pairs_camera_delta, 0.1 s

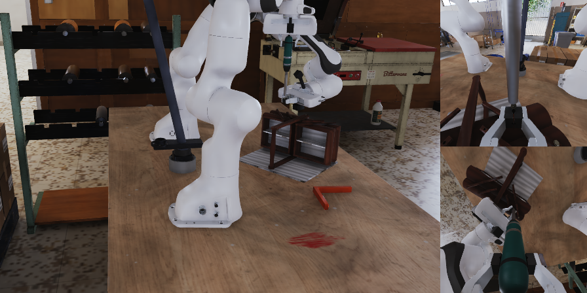R 261 -394 1759, -2 94 35, -99 -6 11, 31. L 264 -184 1842, -84 28 -46, -54 -30 79, 2. Camera 674, 3 -94 -34

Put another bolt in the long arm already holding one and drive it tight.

R: position x=+0 y=+4 z=+3 rotation rx=-0.3 ry=+8.4 rz=+3.1 grip=-30 | L: position x=+0 y=+0 z=+0 grip=-2
